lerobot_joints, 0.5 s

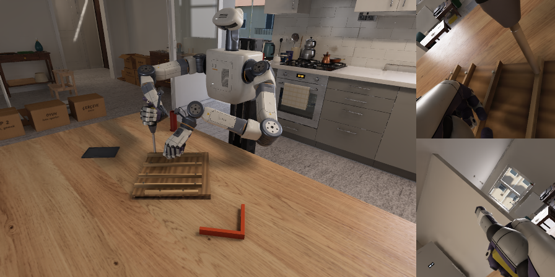R joints 82 20 -111 88 -64 -48 -129, 619 119 237, 11 98 16, 95 -15 28, 0, tips 66 94 80, 21 39 80, 5 38 79, -11 37 77, -29 45 75. L joints 43 36 -47 106 29 -84 47, 586 172 43, 0 0 -100, -100 0 0, 3, tips 17 -34 106, 18 -60 108, 6 -43 75, -10 -40 66, -21 -39 59. Torso joints 603. Base. Camera 1118 904 564, -64 -64 -43, -71 70 1
{"right_j1.pos": 82.1, "right_j2.pos": 20.1, "right_j3.pos": -110.8, "right_j4.pos": 88.3, "right_j5.pos": -64.4, "right_j6.pos": -47.7, "right_j7.pos": -129.0, "right_grip.pos": 0, "right_thumb_x.pos": 66.4, "right_thumb_y.pos": 94.3, "right_thumb_z.pos": 79.8, "right_index_x.pos": 21.1, "right_index_y.pos": 38.8, "right_index_z.pos": 79.7, "right_middle_x.pos": 4.9, "right_middle_y.pos": 38.0, "right_middle_z.pos": 78.6, "right_ring_x.pos": -11.1, "right_ring_y.pos": 37.0, "right_ring_z.pos": 77.2, "right_little_x.pos": -28.7, "right_little_y.pos": 44.7, "right_little_z.pos": 74.9, "left_j1.pos": 43.3, "left_j2.pos": 36.0, "left_j3.pos": -46.9, "left_j4.pos": 106.2, "left_j5.pos": 28.7, "left_j6.pos": -83.7, "left_j7.pos": 47.3, "left_grip.pos": 3, "left_thumb_x.pos": 17.2, "left_thumb_y.pos": -33.9, "left_thumb_z.pos": 106.4, "left_index_x.pos": 18.3, "left_index_y.pos": -60.3, "left_index_z.pos": 107.6, "left_middle_x.pos": 6.2, "left_middle_y.pos": -43.5, "left_middle_z.pos": 74.6, "left_ring_x.pos": -10.1, "left_ring_y.pos": -40.5, "left_ring_z.pos": 65.9, "left_little_x.pos": -20.9, "left_little_y.pos": -39.3, "left_little_z.pos": 59.1, "t1.pos": 603.5, "forward.pos": 0.0, "left.pos": 0.0, "turn_left.pos": 0.0}

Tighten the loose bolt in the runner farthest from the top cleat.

{"right_j1.pos": 81.1, "right_j2.pos": 19.6, "right_j3.pos": -110.8, "right_j4.pos": 87.2, "right_j5.pos": -66.1, "right_j6.pos": -48.6, "right_j7.pos": -127.4, "right_grip.pos": 0, "right_thumb_x.pos": 65.2, "right_thumb_y.pos": 94.7, "right_thumb_z.pos": 80.8, "right_index_x.pos": 21.2, "right_index_y.pos": 38.1, "right_index_z.pos": 75.1, "right_middle_x.pos": 4.9, "right_middle_y.pos": 38.4, "right_middle_z.pos": 71.9, "right_ring_x.pos": -11.2, "right_ring_y.pos": 37.6, "right_ring_z.pos": 71.4, "right_little_x.pos": -28.7, "right_little_y.pos": 44.0, "right_little_z.pos": 73.0, "left_j1.pos": 43.4, "left_j2.pos": 35.8, "left_j3.pos": -46.9, "left_j4.pos": 105.9, "left_j5.pos": 28.8, "left_j6.pos": -83.7, "left_j7.pos": 47.2, "left_grip.pos": 3, "left_thumb_x.pos": 17.2, "left_thumb_y.pos": -34.2, "left_thumb_z.pos": 105.9, "left_index_x.pos": 18.3, "left_index_y.pos": -59.6, "left_index_z.pos": 107.1, "left_middle_x.pos": 6.1, "left_middle_y.pos": -43.8, "left_middle_z.pos": 74.3, "left_ring_x.pos": -10.1, "left_ring_y.pos": -40.5, "left_ring_z.pos": 65.9, "left_little_x.pos": -21.6, "left_little_y.pos": -39.3, "left_little_z.pos": 58.7, "t1.pos": 603.1, "forward.pos": 0.0, "left.pos": -0.2, "turn_left.pos": 0.0}
